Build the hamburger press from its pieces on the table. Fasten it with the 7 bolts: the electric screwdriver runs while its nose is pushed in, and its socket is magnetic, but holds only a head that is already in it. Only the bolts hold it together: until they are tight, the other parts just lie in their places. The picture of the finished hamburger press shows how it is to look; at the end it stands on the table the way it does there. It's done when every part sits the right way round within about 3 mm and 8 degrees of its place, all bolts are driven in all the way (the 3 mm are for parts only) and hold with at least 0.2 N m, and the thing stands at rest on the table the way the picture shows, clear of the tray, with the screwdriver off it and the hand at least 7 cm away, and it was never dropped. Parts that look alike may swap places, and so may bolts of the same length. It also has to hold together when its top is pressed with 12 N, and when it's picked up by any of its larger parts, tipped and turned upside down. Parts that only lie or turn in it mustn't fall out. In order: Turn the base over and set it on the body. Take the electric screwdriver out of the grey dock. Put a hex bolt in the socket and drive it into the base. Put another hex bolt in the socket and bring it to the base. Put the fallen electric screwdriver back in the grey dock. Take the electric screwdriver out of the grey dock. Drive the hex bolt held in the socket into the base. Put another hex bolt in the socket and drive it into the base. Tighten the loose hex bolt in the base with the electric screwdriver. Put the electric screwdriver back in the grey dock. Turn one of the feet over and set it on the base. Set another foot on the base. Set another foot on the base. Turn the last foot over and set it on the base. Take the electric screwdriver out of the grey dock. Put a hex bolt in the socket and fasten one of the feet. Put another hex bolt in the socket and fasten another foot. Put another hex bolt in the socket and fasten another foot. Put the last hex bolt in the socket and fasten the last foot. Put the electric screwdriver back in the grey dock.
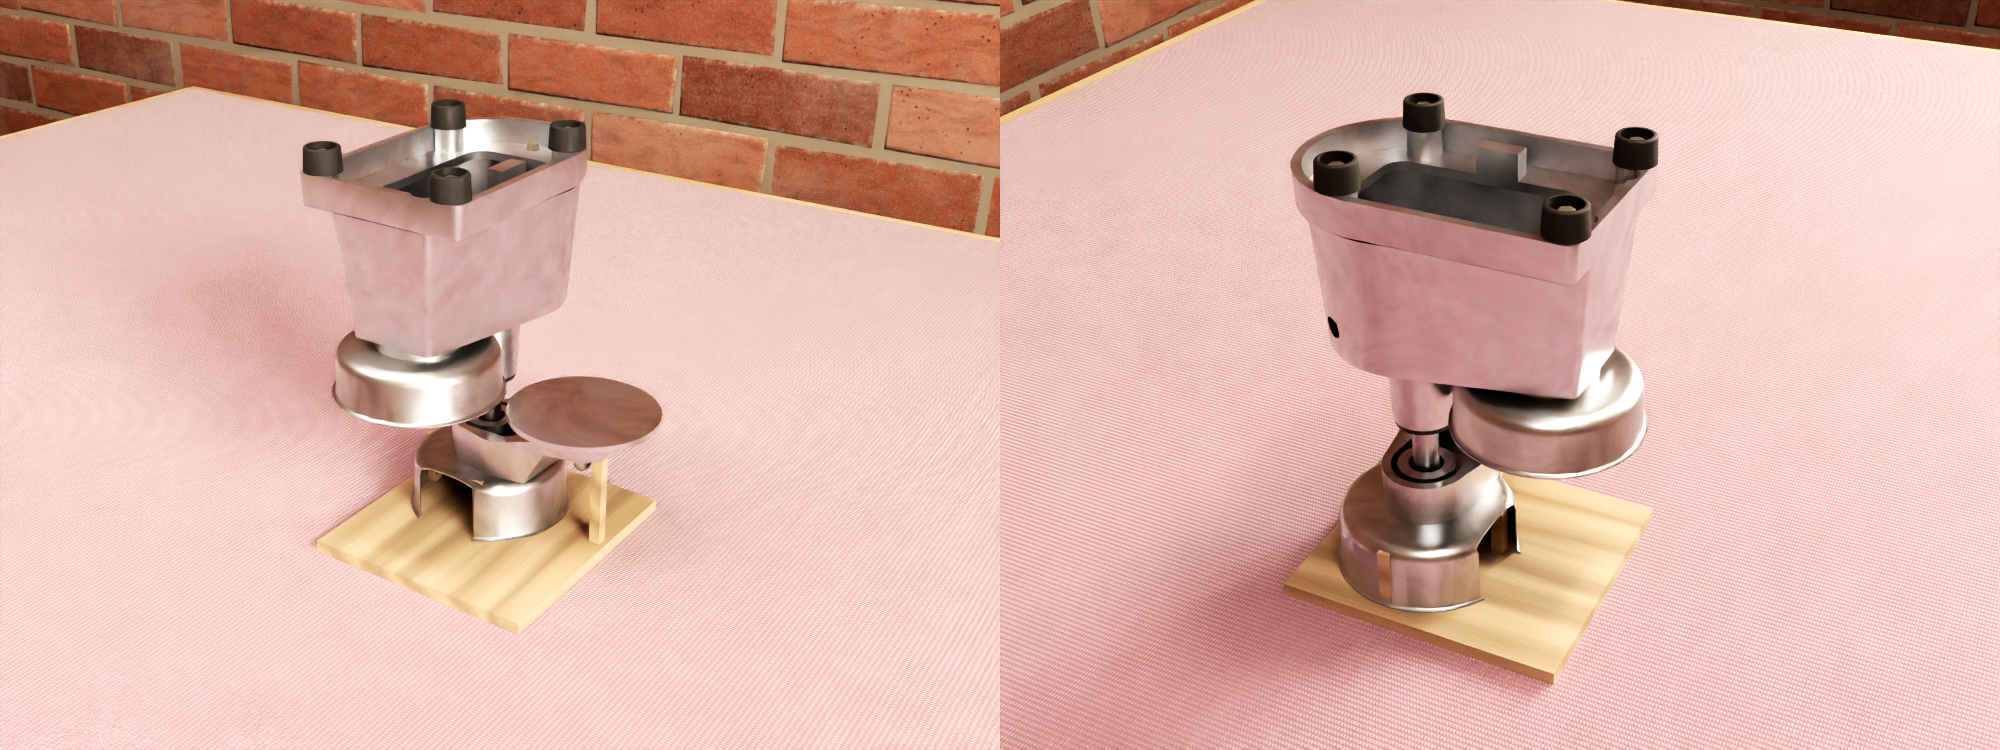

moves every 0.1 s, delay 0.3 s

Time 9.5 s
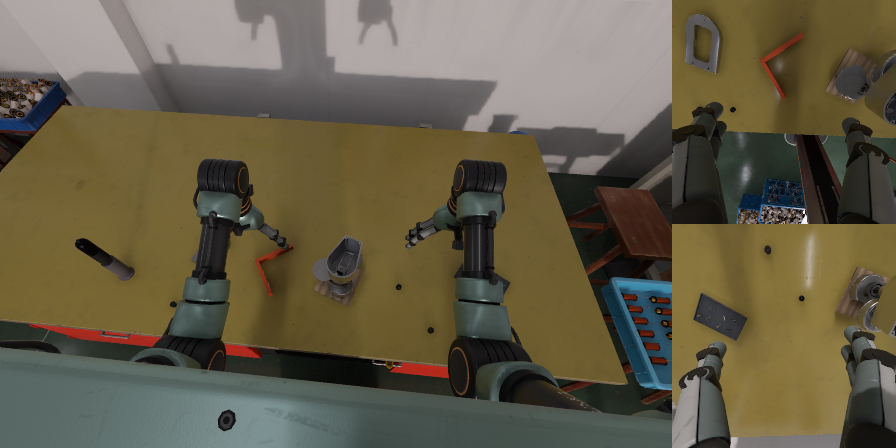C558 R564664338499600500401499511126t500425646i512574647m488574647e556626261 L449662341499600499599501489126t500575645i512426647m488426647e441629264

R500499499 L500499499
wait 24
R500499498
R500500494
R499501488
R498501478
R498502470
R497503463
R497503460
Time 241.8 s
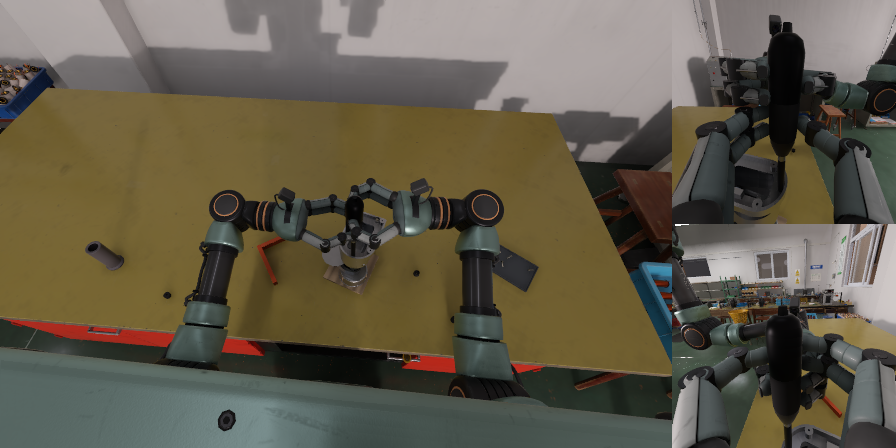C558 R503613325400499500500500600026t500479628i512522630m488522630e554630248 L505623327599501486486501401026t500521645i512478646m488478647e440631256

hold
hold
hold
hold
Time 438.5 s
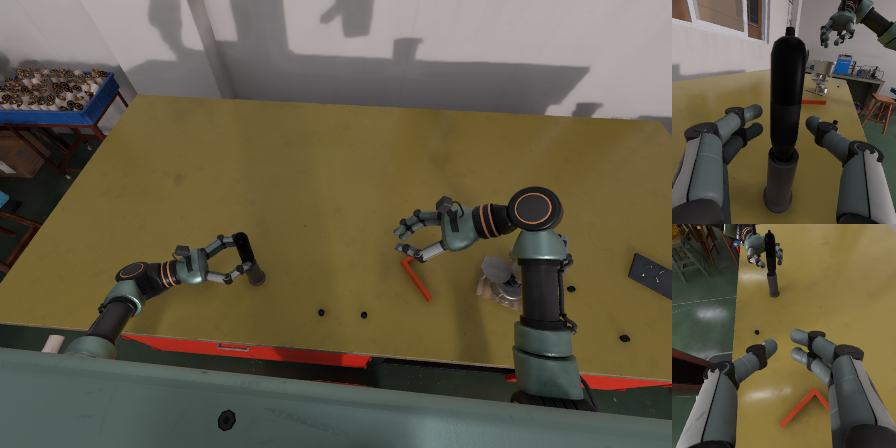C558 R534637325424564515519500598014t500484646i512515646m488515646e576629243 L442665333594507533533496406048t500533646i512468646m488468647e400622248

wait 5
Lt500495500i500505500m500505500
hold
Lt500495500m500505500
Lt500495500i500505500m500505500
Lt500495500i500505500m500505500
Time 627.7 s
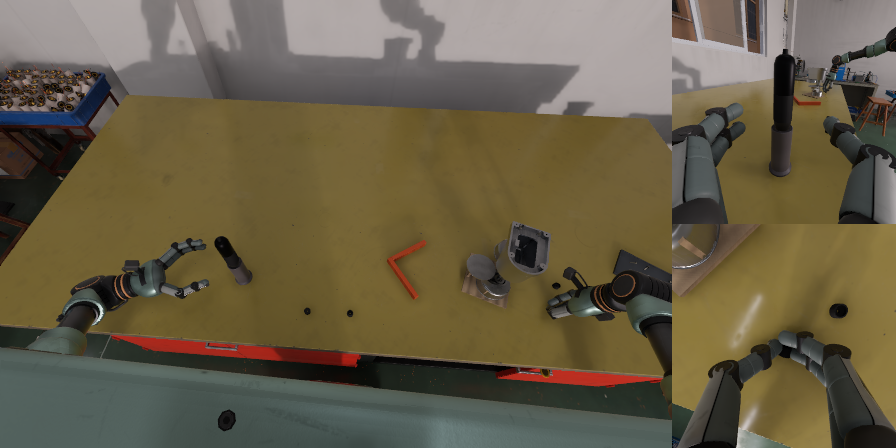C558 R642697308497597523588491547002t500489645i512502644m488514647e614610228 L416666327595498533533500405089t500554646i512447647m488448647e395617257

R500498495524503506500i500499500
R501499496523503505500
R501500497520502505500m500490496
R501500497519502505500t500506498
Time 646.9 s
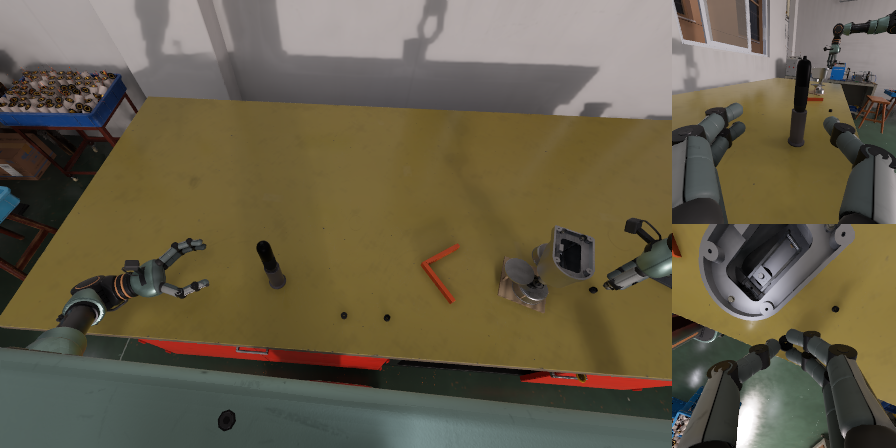C558 R642648309500600501591500541006t500487646i512511647m488509647e630589231 L416666327595498533533500405089t500554646i512447647m488448647e395617257

R495497501
R499499499
hold
hold
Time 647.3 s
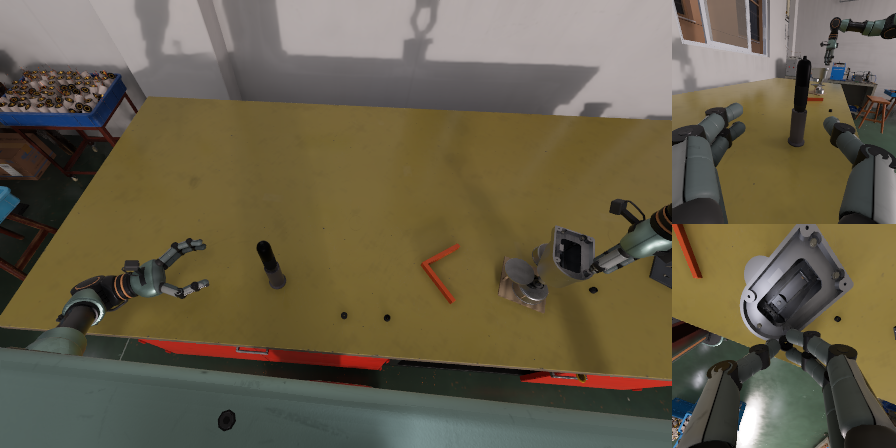C558 R636645313500600500592500540006t500487646i512511647m488509647e627593235 L416666327595498533533500405089t500554646i512447647m488448647e395617257

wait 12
R500502500
R500504500
R501507500
R502508500
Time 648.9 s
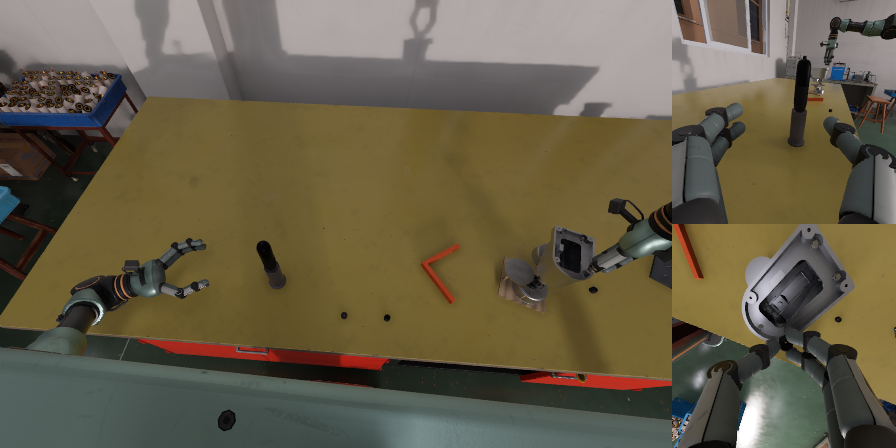C558 R636645313500600500592500540006t500487646i512511647m488509647e627593235 L416666327595498533533500405089t500554646i512447647m488448647e395617258

R502507499
R502505499
R500503499
hold
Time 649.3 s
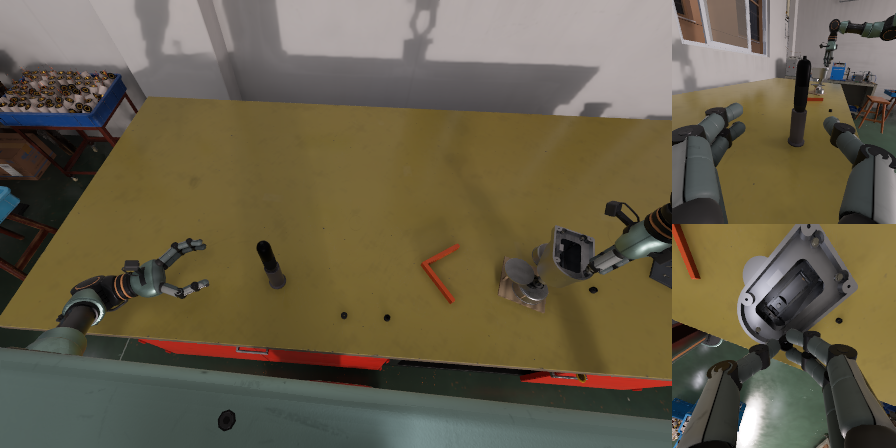C558 R636648314500600500592500540006t500487646i512511647m488509647e626595235 L416666327595498533533500405089t500554646i512447647m488448647e395617257

R499500499
hold
hold
hold
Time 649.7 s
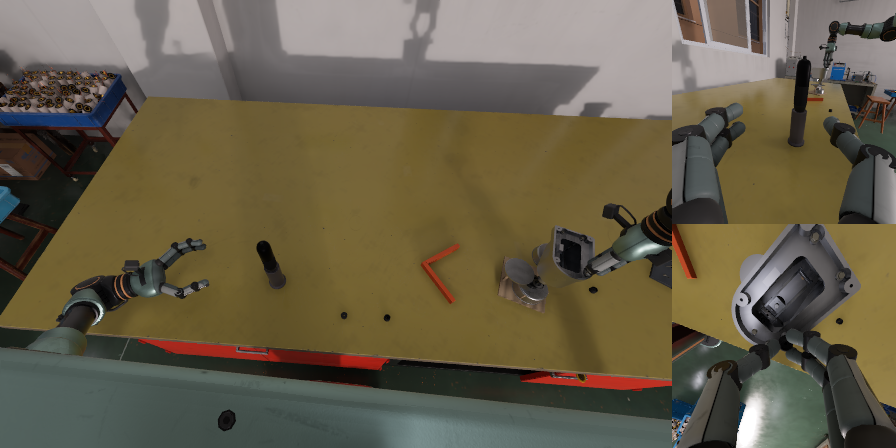C558 R637649314500600500592500540006t500487646i512511647m488509647e625596235 L416666327595498533533500405089t500554646i512447647m488448647e395617257

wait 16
Ri500497499m500498499
Rt500502499i500499499m500499499
Rt500499500i500501500m500501500
Rt500498500i500502500m500502500
Rt500497500i500503500m500503500
Rt500496500i500504500m500504500
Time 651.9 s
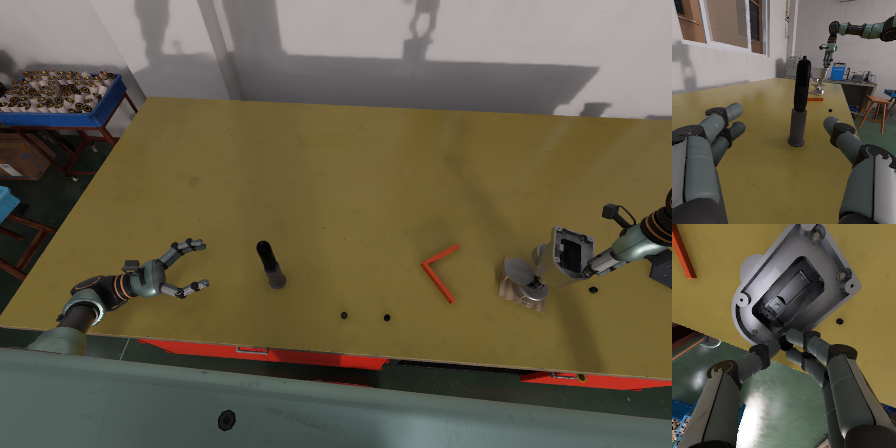C558 R636650314500600501592500540006t500487646i512511647m488509647e625596235 L416666327595498533533500405089t500554646i512447647m488448647e395617257

Rt500494500i500508500m500509500
Rt500496500i500506500m500507500
hold
Ri500501500
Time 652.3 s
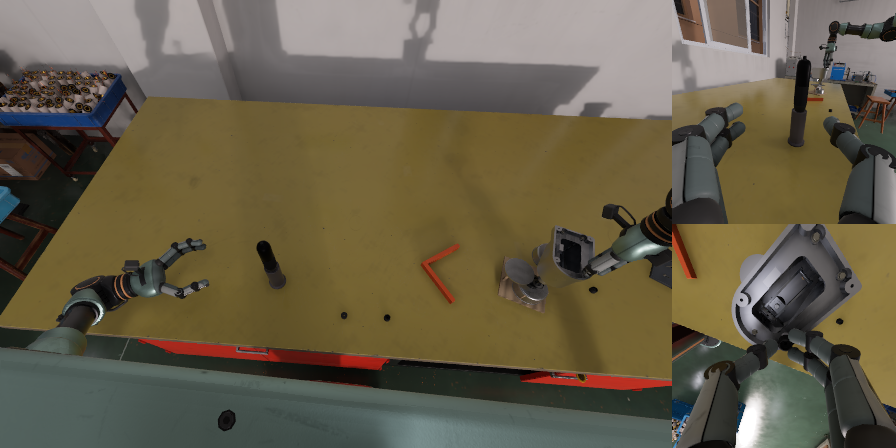C558 R636650314500600501592500540013t500483646i512514647m488513647e625596235 L416666327595498533533500405089t500554646i512447647m488448647e395617257

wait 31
L500499498
R500497498 L499499494
R500494498 L498499488
R500490499 L497499479
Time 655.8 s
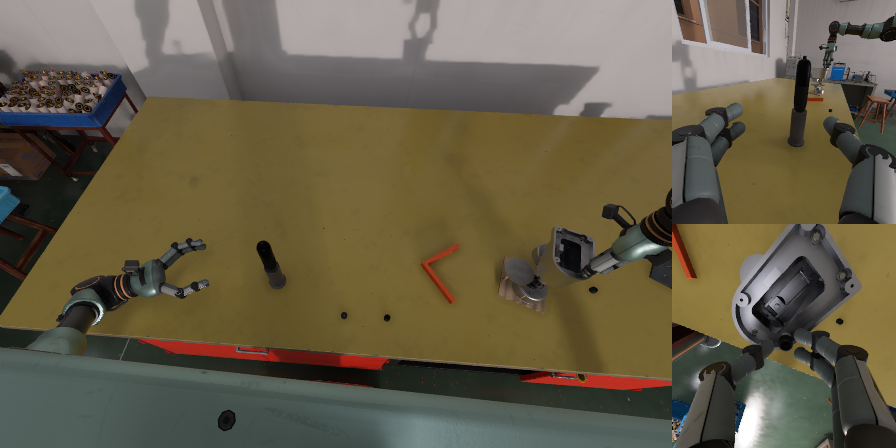C558 R636650314500600501592500540022t500480646i512519647m488519647e625596235 L416666327595498533533500405089t500554646i512447647m488448647e395617257

R500486499 L497499471
R500484499 L497499464
R499485498 L496499462
R500489499 L497500465
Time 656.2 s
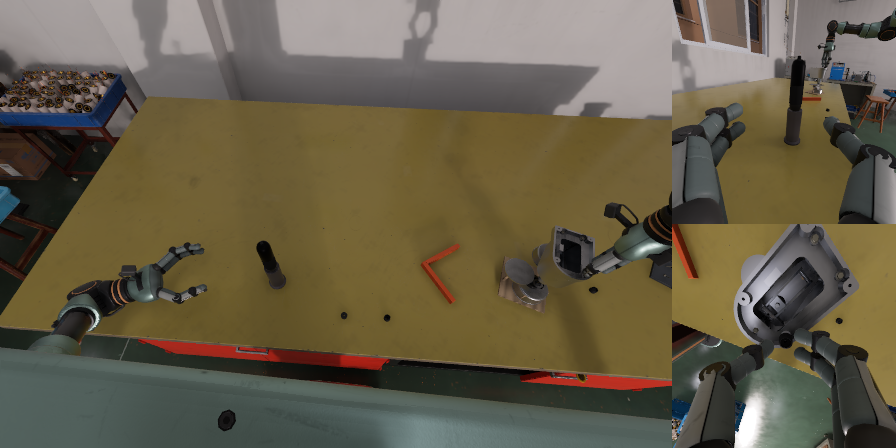C558 R636647313500600501592500540022t500480646i512519647m488519647e626594235 L415666321595498533533500405089t500554646i512447647m488448647e392616249

R500492499 L497500471
L498500479
L499499486
hold
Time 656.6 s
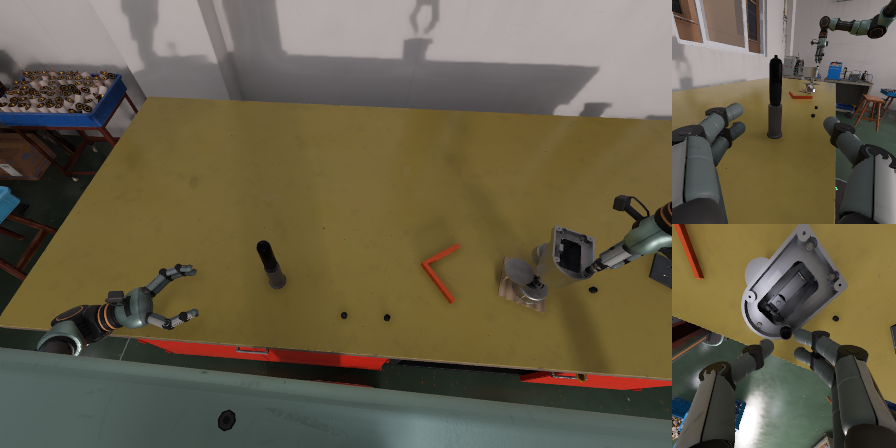C558 R637642314500600501592500540022t500480646i512519647m488519647e628591236 L414666307594498533533500406089t500554646i512447647m488448647e388612238

hold
hold
hold
hold
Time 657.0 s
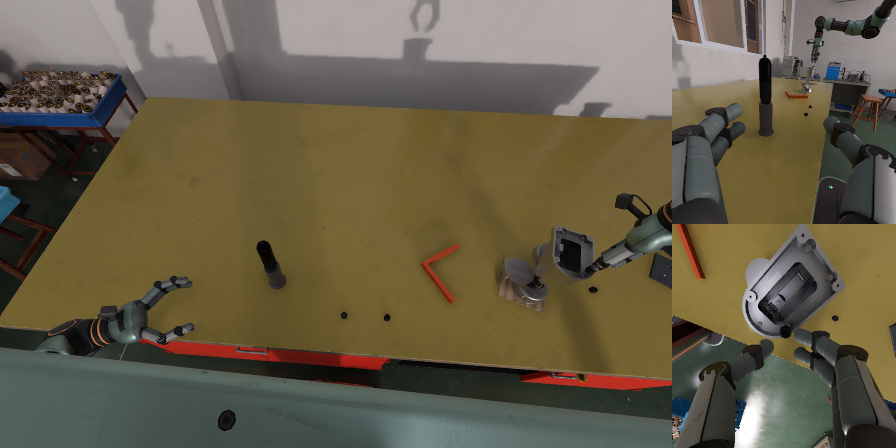C558 R636641314500600501592500540022t500480646i512519647m488519647e628591236 L414666302594498533533500406089t500554646i512447647m488448647e387611235

B500496500
B500484500
B499468500
L504497498 B499454500
B499444500
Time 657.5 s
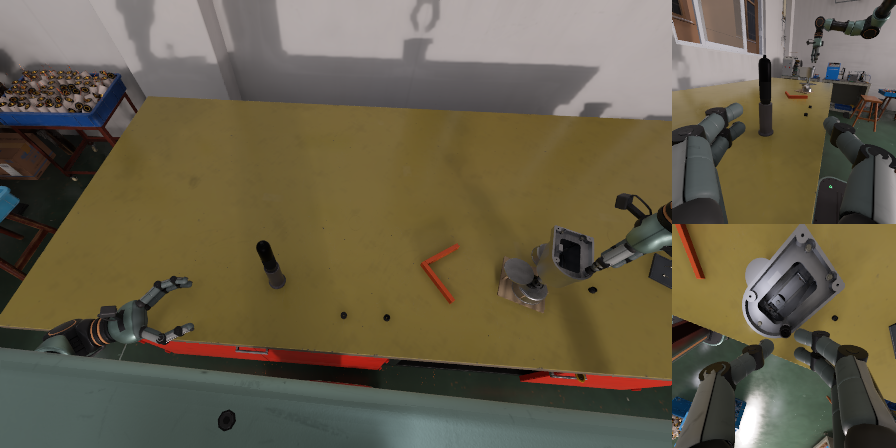C558 R637641313500600500592499540022t500480646i512519647m488519647e630591235 L415666302594498533533500405089t500554646i512447647m488448647e389612235

B499440500
B499443500
B499450500
L496501500 B499463500
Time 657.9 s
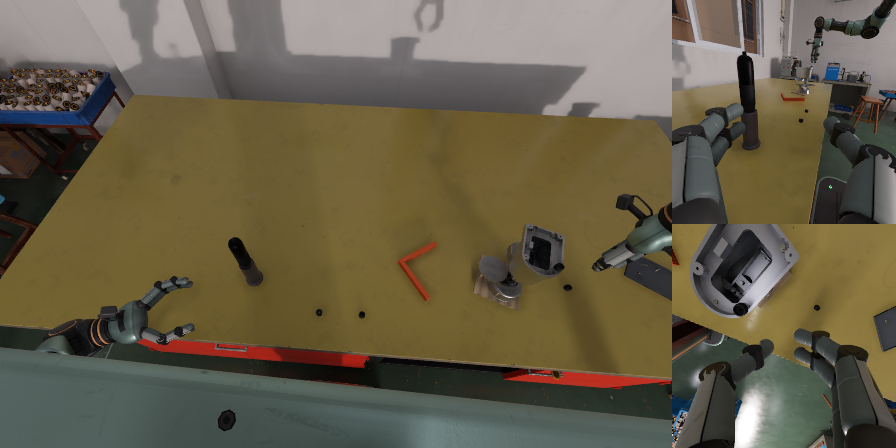C558 R637642313500600500592500540022t500480646i512519647m488519647e627591236 L414665302595498533533501405089t500554646i512447647m488448647e386611235

B499480500
hold
hold
hold
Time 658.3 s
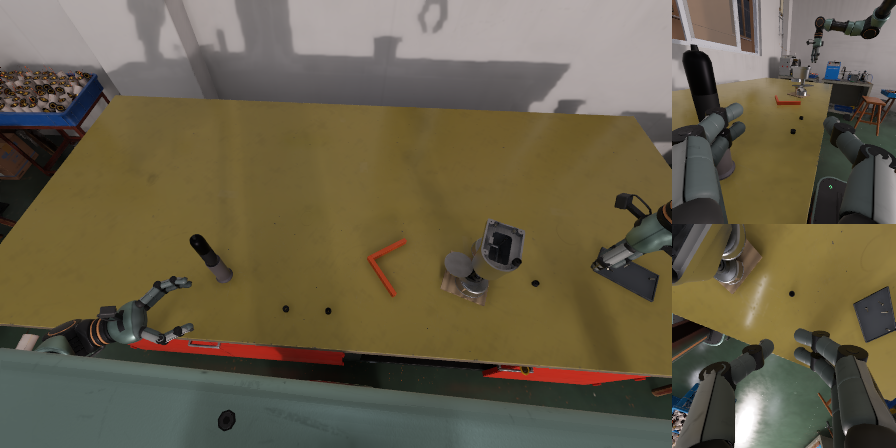C558 R635642314499600501592500540022t500480646i512519647m488519647e626591236 L412665302594499533533501406089t500554646i512447647m488448647e384612235

hold
hold
hold
hold
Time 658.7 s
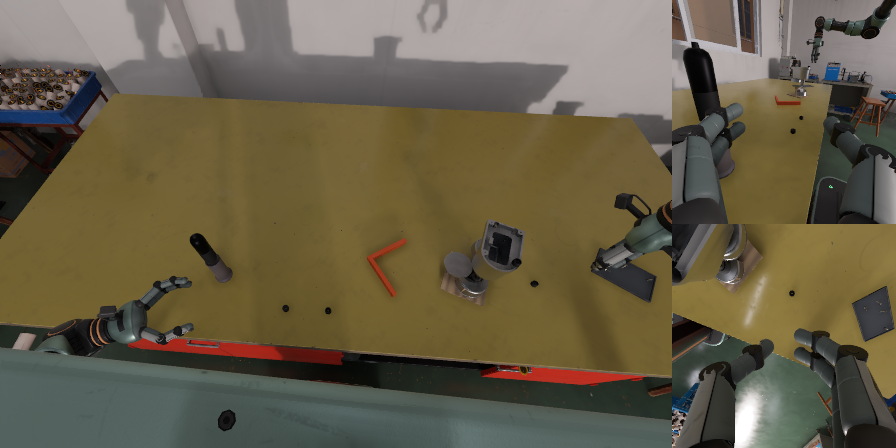C558 R637641313500600500592500540022t500480646i512519647m488519647e629591235 L414666302595498533533500405089t500554646i512447647m488448647e388611235

hold
hold
hold
hold
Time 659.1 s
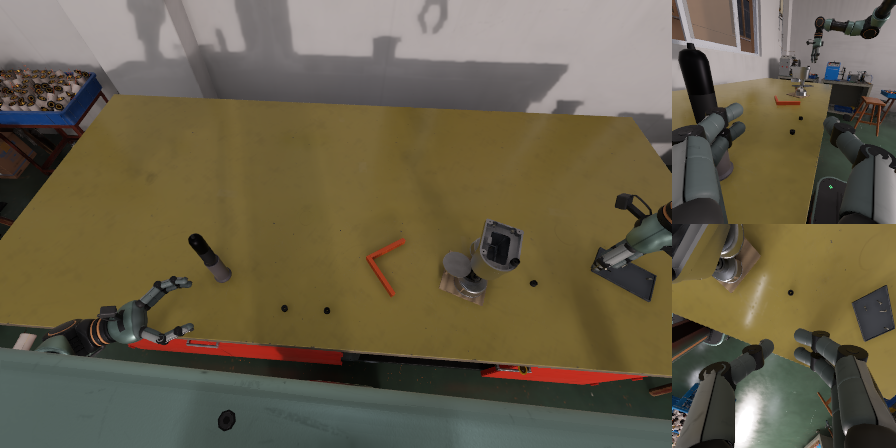C558 R636642314500600501592500540022t500480646i512519647m488519647e628591236 L413665302595498533533500405089t500554646i512447647m488448647e386611235

hold
R500502499500501500500
R500507500500502500500
R500514501500504500500t500499500i500501500m500501500
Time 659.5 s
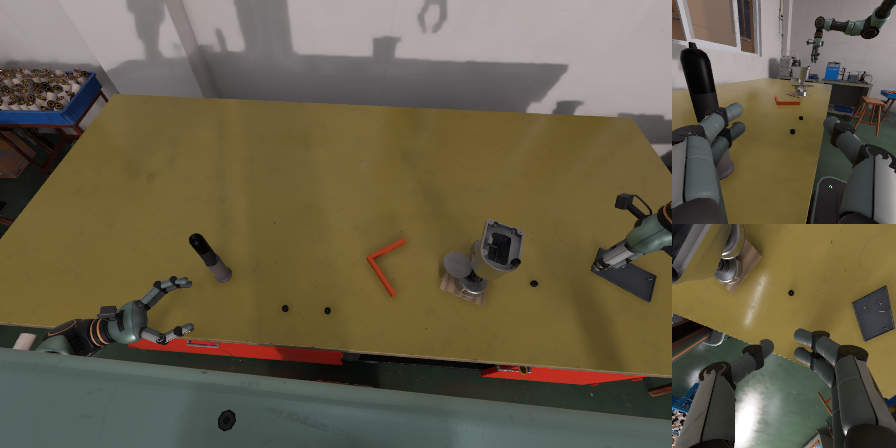C558 R636641313500600501592500540022t500480646i512519647m488519647e628591236 L414665302595498533533500405089t500554646i512447647m488448647e387611235

R501523502500506500500
R502532503500509500500
R502540503500511500500
R502543503501512499500
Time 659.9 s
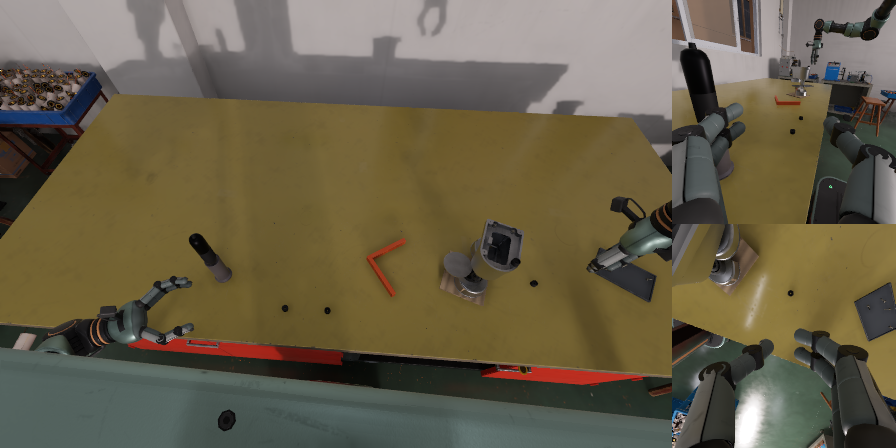C558 R637649315500600500594500533023t500479646i512520647m488519647e626595237 L414665302595498533533500405089t500554646i512447647m488448647e387611235

R501544503501512499500
R501545503500512499500
R501545503500512500500
R502543503501512500500
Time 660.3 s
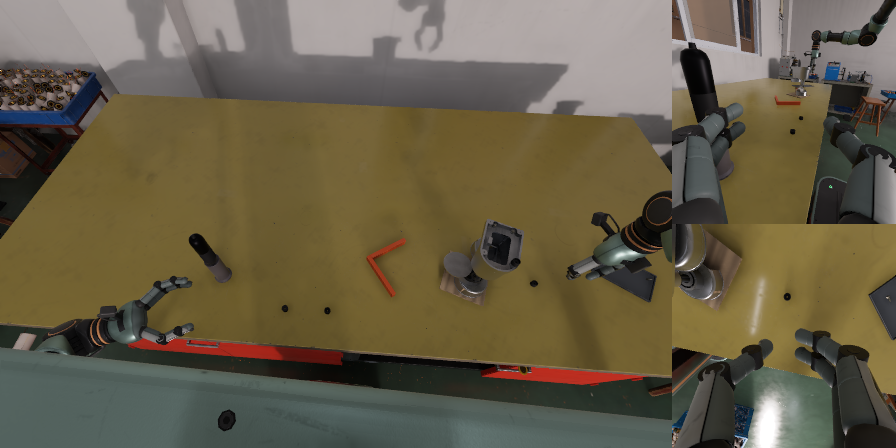C558 R638665316500600500598500519024t500479646i512520647m488520647e618605239 L414665302595498533533500405089t500554646i512447647m488448647e387611235

R503537503501510499500
R503529502500508499500
R502519501500505499500
R501511500501503499500
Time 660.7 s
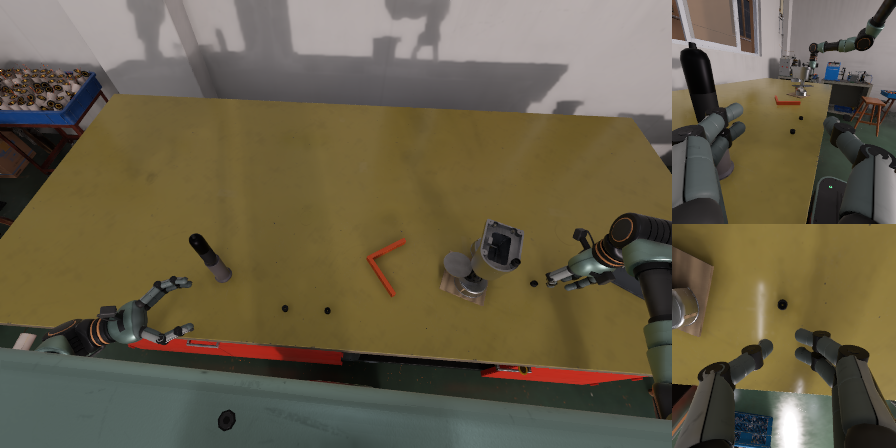C558 R639683318500600500600500502024t500479646i512520647m488520647e610611245 L414666302595498533533500405089t500554646i512447647m488448647e387611235

hold
hold
R500499499500500500500
R500499499
